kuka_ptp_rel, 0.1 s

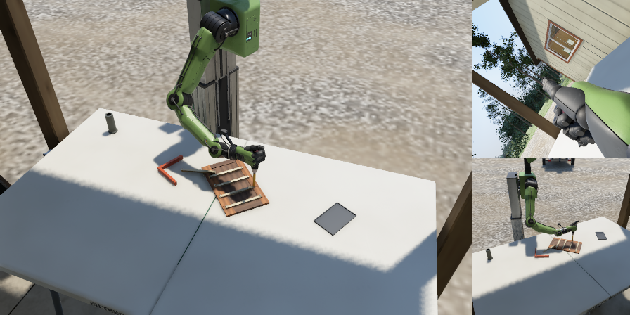R joints -14 37 83 35 126, 484 -315 204, 58 80 12, 80 -60 9, 0, tips 65 95 80, 23 34 63, 5 31 58, -11 29 57. Torso joints 759. Base. Camera 1180 -1316 1197, -50 57 -65, 76 65 -1

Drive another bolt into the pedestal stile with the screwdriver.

PTP_REL {A1 0.24, A2 -0.75, A3 -1.12, A4 1.81, A5 -1.48}
SET_torso({t1 6.3})
